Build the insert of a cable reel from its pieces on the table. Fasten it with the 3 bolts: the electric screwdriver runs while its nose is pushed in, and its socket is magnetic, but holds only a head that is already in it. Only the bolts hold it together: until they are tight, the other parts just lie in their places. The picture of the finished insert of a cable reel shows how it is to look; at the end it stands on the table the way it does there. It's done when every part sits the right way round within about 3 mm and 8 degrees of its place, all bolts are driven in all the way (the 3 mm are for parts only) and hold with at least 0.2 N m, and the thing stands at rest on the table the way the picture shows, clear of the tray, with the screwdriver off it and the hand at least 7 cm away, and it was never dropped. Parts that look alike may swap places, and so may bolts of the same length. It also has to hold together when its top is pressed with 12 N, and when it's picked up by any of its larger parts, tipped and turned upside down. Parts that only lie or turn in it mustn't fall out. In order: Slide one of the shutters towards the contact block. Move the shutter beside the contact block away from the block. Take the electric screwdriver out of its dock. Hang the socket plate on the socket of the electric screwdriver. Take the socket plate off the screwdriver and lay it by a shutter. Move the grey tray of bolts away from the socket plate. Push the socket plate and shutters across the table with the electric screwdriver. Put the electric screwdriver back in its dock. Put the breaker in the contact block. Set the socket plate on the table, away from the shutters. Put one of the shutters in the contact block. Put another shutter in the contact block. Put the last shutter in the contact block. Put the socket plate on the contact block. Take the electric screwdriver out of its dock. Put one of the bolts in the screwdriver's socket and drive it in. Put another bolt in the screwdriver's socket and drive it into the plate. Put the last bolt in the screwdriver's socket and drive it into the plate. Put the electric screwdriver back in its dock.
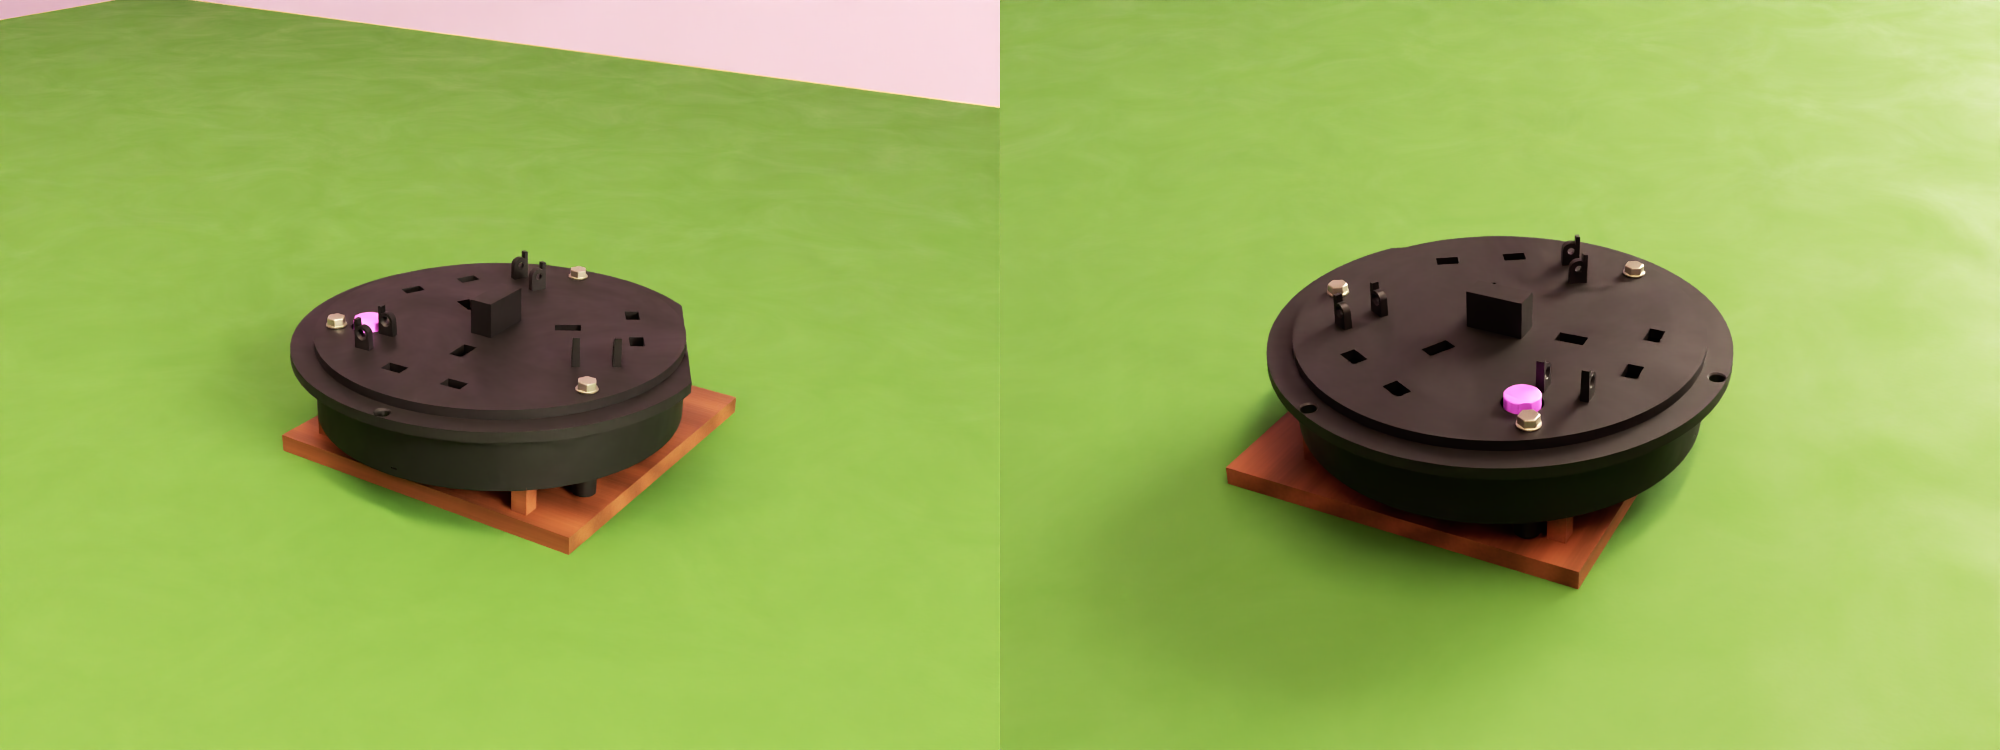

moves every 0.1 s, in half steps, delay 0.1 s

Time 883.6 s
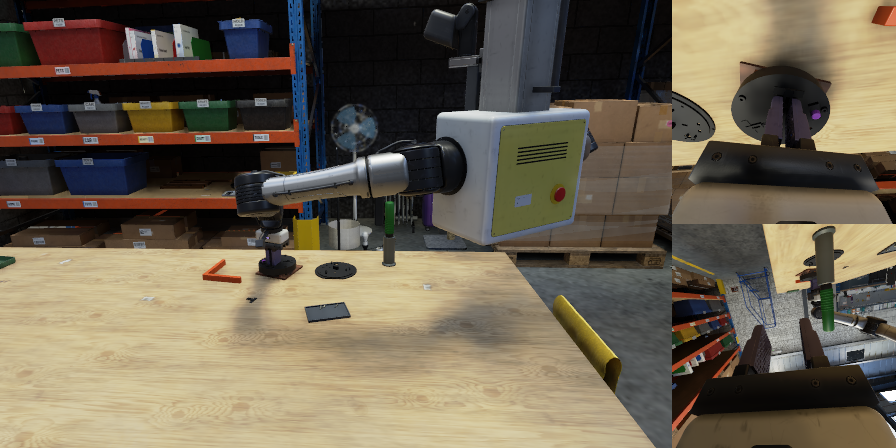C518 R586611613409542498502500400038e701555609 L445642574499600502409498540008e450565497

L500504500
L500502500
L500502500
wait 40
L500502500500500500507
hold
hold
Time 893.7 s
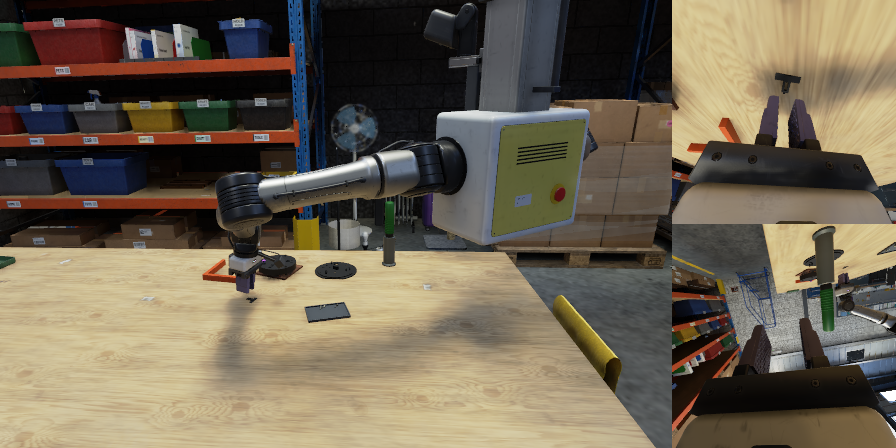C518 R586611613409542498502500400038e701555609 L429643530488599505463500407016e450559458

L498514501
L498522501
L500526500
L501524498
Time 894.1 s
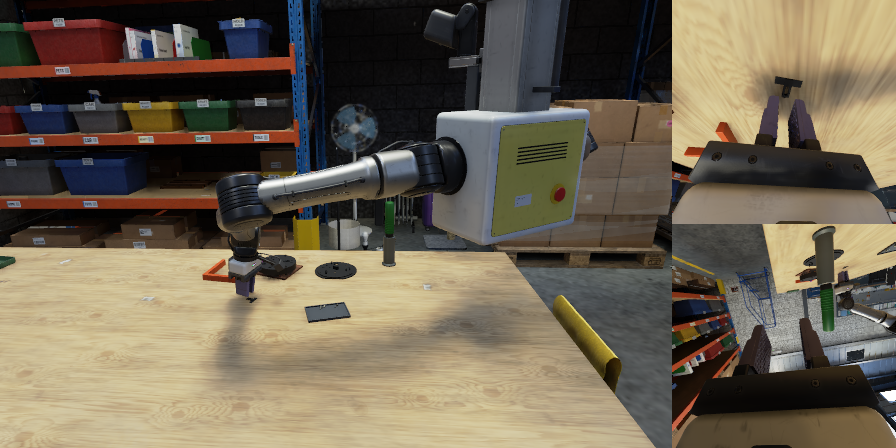C518 R586611613409542498502500400038e701555609 L429647531488599505463500407016e450560460

L498520499
L498512501
L499506502
hold
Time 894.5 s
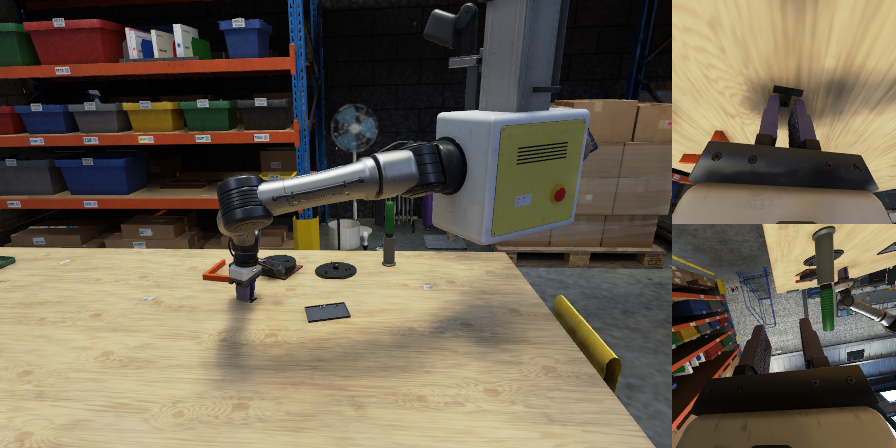C518 R586611613409542498502500400038e701555609 L429650531488599505463500407016e450561461

hold
L500500500500500500497
hold
hold
L500500500500500500497
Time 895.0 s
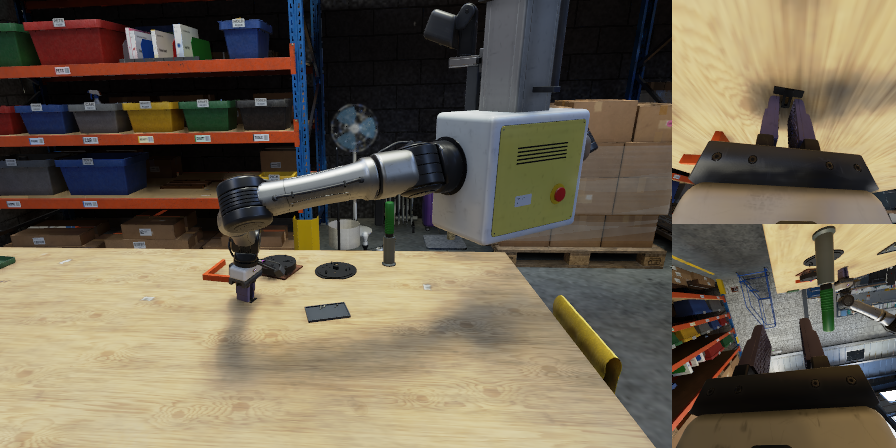C518 R586611613409542498502500400038e701555609 L429651531488599505463500407013e450561461

L500500500500500500497
L500500500500500500497
hold
L500500500500500500497
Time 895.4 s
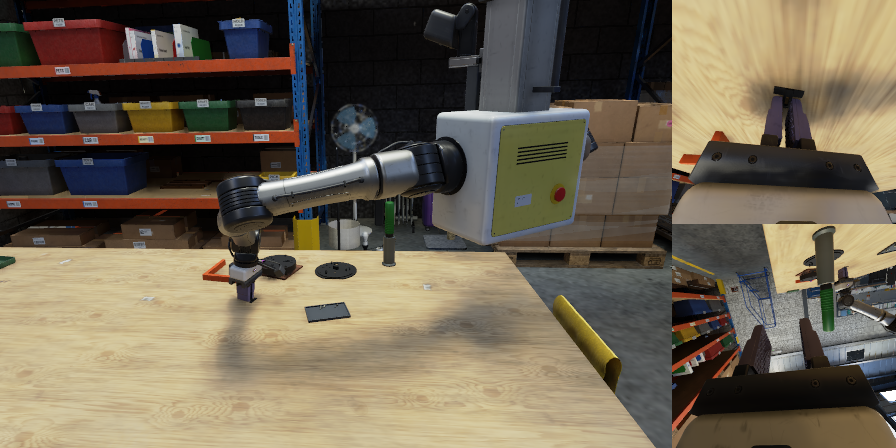C518 R586611613409542498502500400038e701555609 L429651531488599505464500407009e450561461

hold
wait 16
L502496501
L502490501
L501482502500504500500
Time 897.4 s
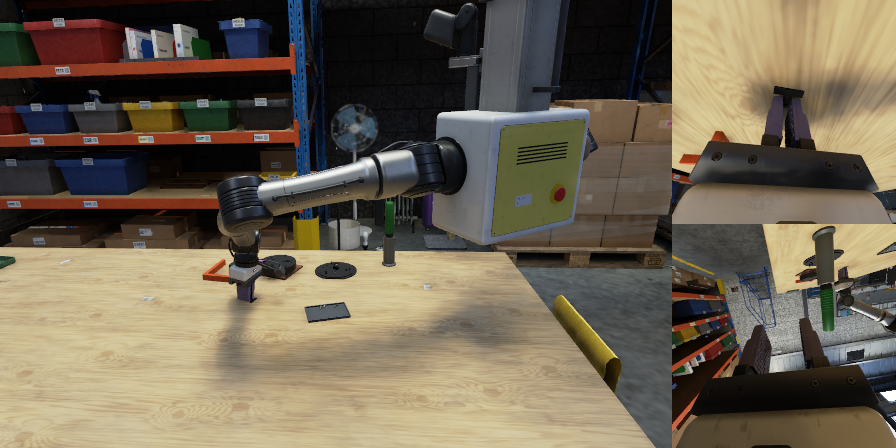C518 R586611613409542498502500400038e701555609 L429650531488599505463500407008e450561461

L500476506500514500500
L503474513498526499500
L505476520499540498500e498490506
L507480527499552498500
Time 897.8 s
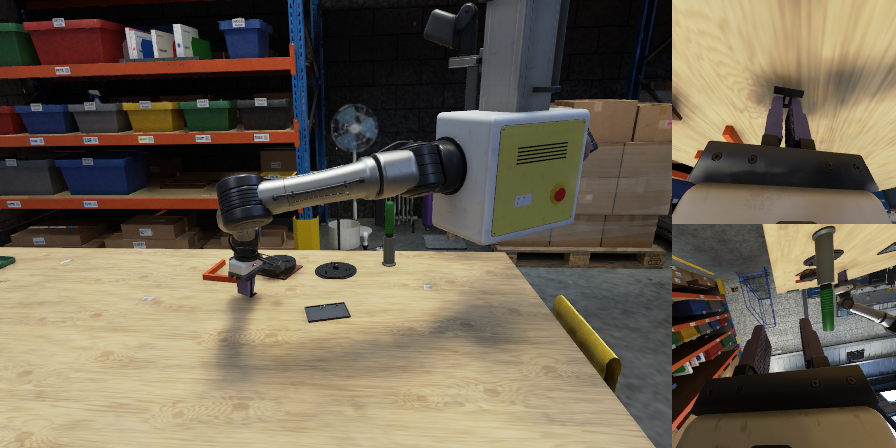C518 R586611613409542498502500400038e701555609 L430645533489599506451500413008e450559461

L510488534498564499500
L511492536498570499500
L511492536499572498500
L511492538499572498500
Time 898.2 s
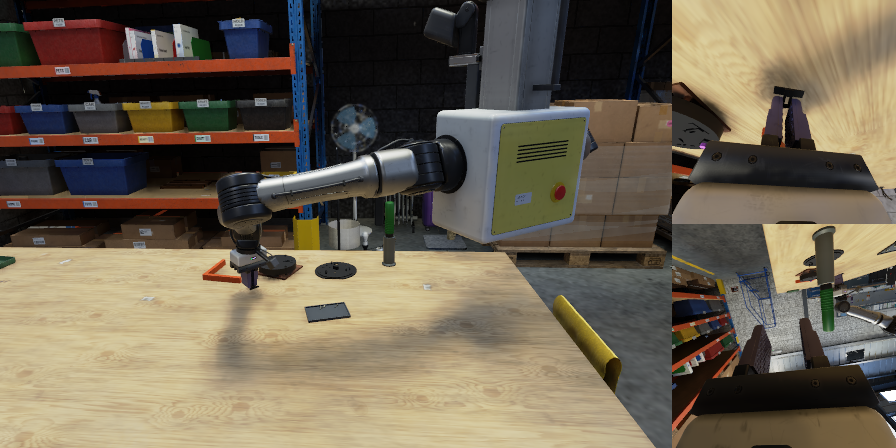C518 R586611613409542498502500400038e701555609 L432642540494599508417499445008e449560465

L511492538498572499500e494500531
L509492538498572499500
L509494536498574499500
L512494534498574499500
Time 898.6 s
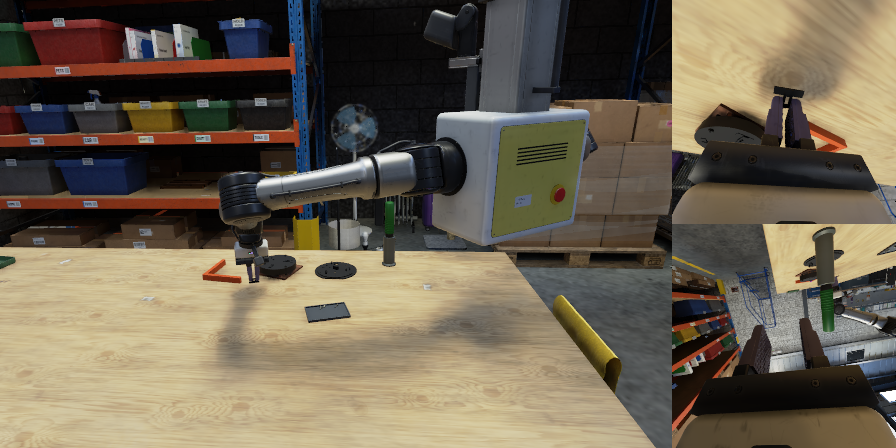C518 R586611613409542498502500400038e701555609 L434641548499600509400500495008e448561471

L511496536498572501500
L511492536498572501500
L509492536498572501500e498498537
L510492534498572501500
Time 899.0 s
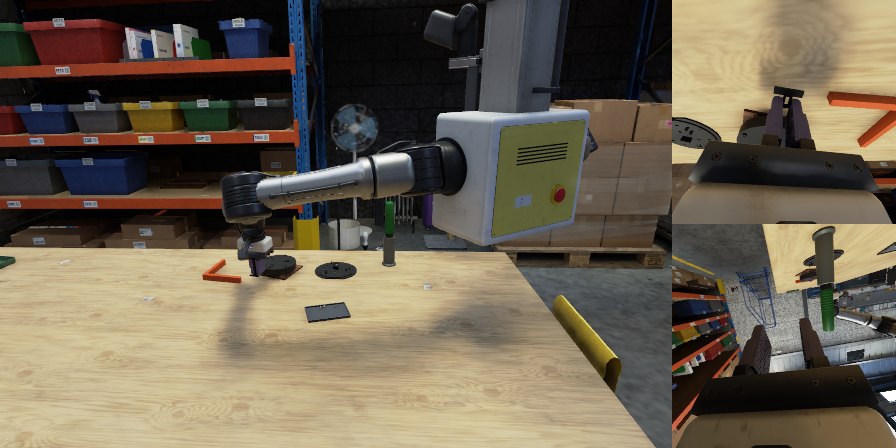C518 R586611613409542498502500400038e701555609 L436639555503600507412500547008e448561479

L507492535499572502500
L507492535499574502500
L509492536498574501500
L511492536499572502500
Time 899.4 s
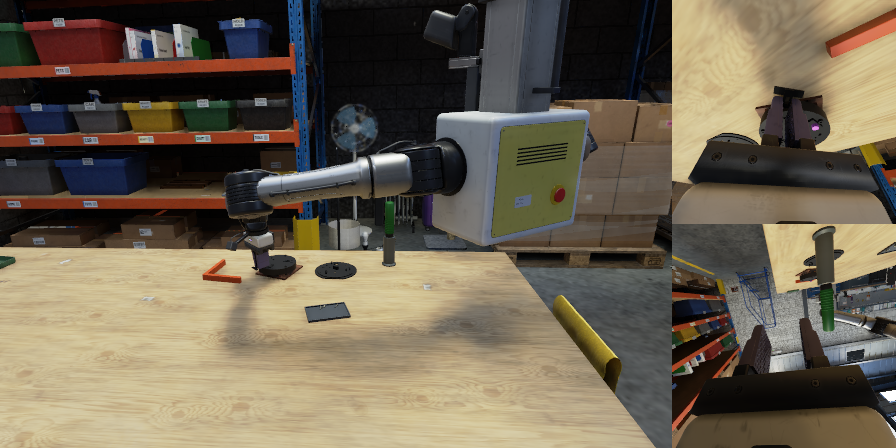C518 R586611613409542498502500400038e701555609 L438638562505600503449500586008e448562487

L511492536499572502500e503496536
L512492534499572502500
L510490534499572502500
L507492535501572502500
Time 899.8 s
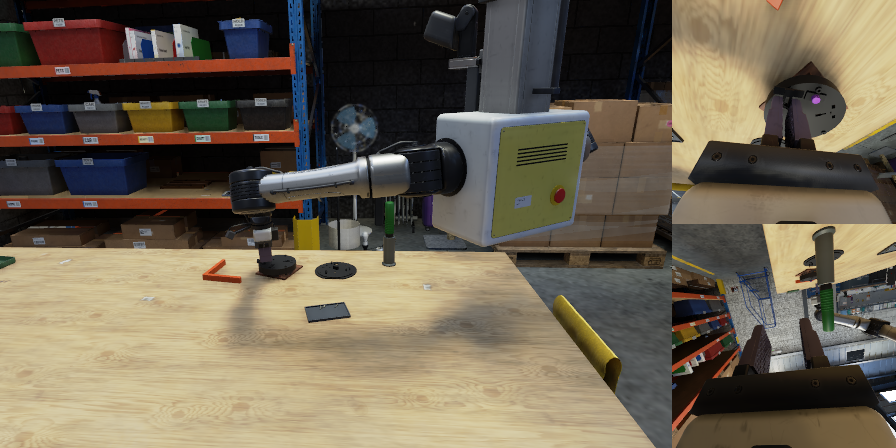C518 R586611613409542498502500400038e701555609 L441636570504600500500500600008e449562494

L507492535501572502500
L508494533501572502500e506496533
L510494534501572502500
L508498531501566502500
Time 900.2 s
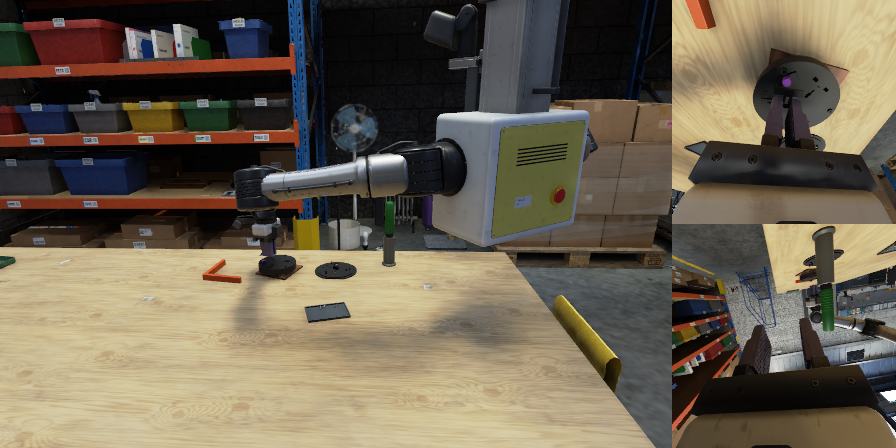C518 R586611613409543498502500400038e701555609 L442634577502600499551499586008e450562501

L507506527501556502500
L505514520501540502500
L503518513500524500500
L502518507500514500500
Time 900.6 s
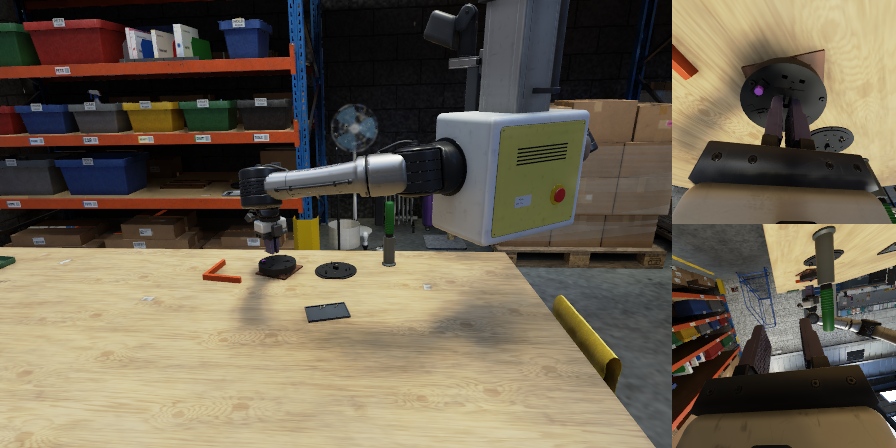C518 R586611613409543498502500400038e701555609 L444636582501600500578500562008e452564506

L501516502
L500510500
L500504500
hold
